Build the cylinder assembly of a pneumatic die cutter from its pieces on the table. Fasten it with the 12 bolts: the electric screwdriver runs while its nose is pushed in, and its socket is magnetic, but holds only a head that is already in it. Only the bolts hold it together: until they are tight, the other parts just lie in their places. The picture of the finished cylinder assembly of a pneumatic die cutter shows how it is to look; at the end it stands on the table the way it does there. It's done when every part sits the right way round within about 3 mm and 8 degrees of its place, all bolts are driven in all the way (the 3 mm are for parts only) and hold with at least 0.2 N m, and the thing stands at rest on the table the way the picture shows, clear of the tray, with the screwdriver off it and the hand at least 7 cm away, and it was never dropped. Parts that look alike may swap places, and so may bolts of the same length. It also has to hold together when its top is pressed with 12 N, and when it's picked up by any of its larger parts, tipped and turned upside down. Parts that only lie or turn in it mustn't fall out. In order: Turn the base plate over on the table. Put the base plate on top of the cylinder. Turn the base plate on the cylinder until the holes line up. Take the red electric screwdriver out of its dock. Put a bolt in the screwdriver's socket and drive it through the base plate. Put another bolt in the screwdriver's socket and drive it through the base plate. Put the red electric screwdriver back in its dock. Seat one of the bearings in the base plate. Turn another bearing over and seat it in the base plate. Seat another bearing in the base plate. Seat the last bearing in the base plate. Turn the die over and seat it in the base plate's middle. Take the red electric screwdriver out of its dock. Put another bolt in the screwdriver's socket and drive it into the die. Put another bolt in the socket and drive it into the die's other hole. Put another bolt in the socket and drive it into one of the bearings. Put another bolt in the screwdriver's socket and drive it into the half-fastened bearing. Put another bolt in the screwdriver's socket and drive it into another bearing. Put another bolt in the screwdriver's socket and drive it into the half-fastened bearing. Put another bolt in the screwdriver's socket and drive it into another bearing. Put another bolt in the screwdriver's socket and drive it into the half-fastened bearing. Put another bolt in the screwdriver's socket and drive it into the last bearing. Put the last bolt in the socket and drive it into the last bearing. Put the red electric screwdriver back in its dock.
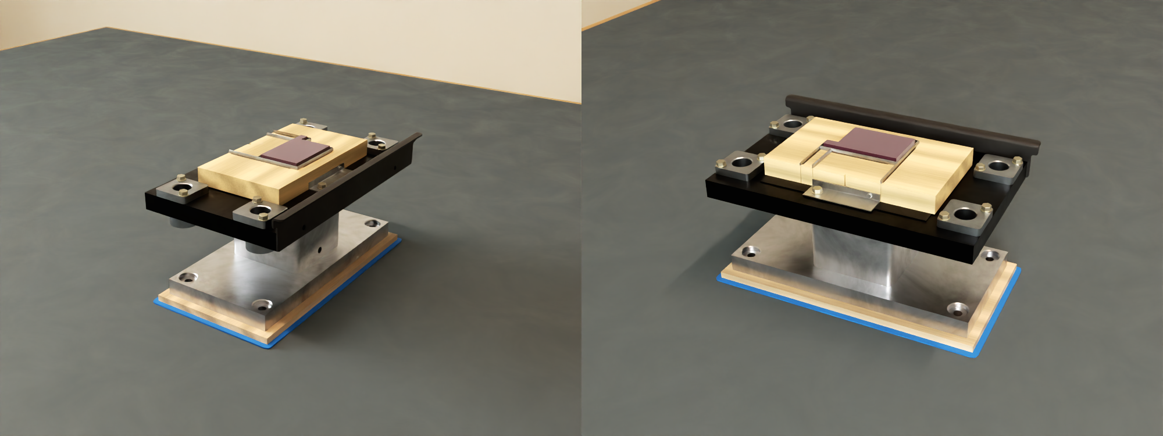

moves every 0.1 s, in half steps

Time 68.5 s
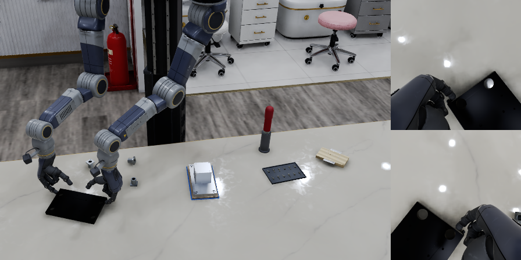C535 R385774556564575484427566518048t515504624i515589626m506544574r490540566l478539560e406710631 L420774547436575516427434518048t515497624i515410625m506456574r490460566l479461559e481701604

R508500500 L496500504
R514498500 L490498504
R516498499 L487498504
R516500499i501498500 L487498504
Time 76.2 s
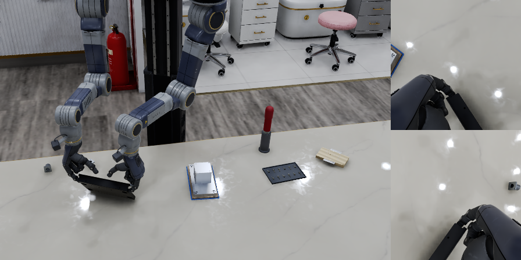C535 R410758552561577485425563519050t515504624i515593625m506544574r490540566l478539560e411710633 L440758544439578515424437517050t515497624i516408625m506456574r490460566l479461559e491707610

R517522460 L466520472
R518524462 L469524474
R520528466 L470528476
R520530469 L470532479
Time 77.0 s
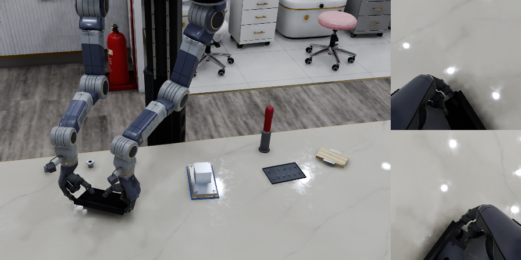C535 R407771541562577485425563519050t515504624i515594624m506544574r490540566l478539560e410707622 L437771533439578515424437518050t515497624i514407625m506456574r490460566l479461559e485702600

R523514489 L476516501
R524510490 L476510504
R524508490 L477508506
R525506492 L477508506
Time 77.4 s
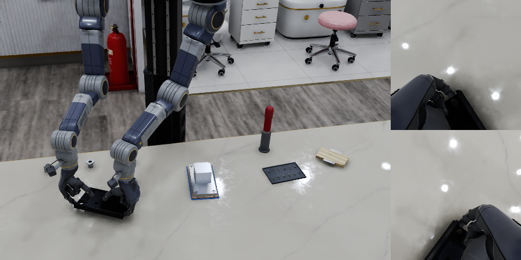C535 R407774540561577484425563519051t515504624i513595624m506544574r490540566l478539560e409707621 L437775533439578515424437518050t515497624i514407625m506456574r490460566l479461559e485701599

R524506493 L477508506
R523506492i504463497 L477506506
R524506493 L477502506
L477500506
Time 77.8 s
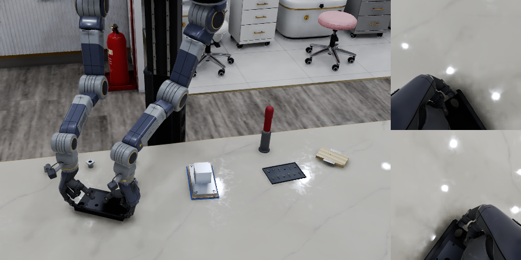C535 R407776540561577485425563519051t514504624i514595624m506544574r490540566l478539560e409706621 L437776532439578515424437518050t515497624i514407625m506456574r490460566l479461559e484701598

R524498493
R524498493
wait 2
Li504533498
hold
R523496494 L479496507
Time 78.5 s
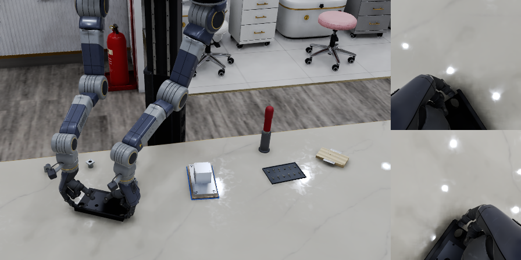C535 R407776540561577484425563519051t514504624i514595624m506544574r490540566l478539560e409706620 L437777533439578515424437518050t515497624i516407625m506456574r490460566l479461559e484700598

R520496497 L482496504
R517496497 L483496503i502533498
R517496497 L486494503
R514496497i503465498 L489494503
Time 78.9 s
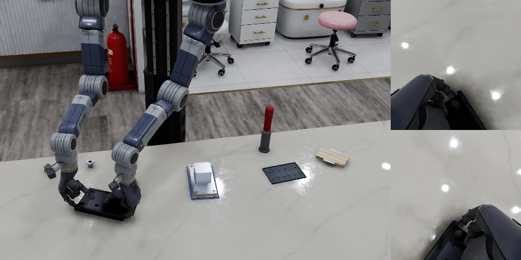C535 R407776541562577484425564519049t514504624i515592624m506544574r490540566l478539560e409707621 L438776532439577515425437517049t515497624i515410625m506456574r490460566l479461559e485701598

R511496497 L490494501i502531498
R510496496i503468498 L490496501i502529498
R510496496 L490496501i502527498
R510496496 L492496500
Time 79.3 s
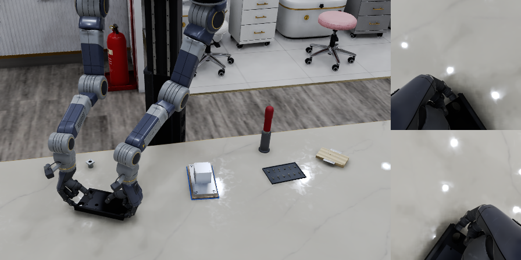C535 R405776541562577484426564519046t515504624i516585626m506544574r490540566l478539560e409707621 L439776532438577515425436517046t515497624i515414626m506456574r490460566l479461559e485701598

R507496496i502474497 L494496500i502524498
R504494499i502477497 L496496501
R503494500i501479498 L497494500i503520499
R500496500i501483498 L500494500i502517499
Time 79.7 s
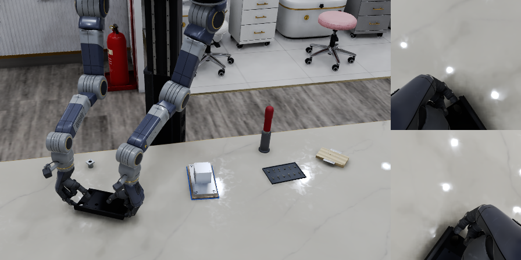C535 R404776541563576484426565519042t515504624i516578626m506544574r490540566l478539560e408707621 L441776532437576515426436518043t515497624i516420626m506456574r490460566l479461559e486701598

R497496500i501487499 L506494500i502514499
R493484501i501491499 L510482499i501510499
R486468503i500497500 L514468497i500505499
R483456506i498517501 L517458497i498484500
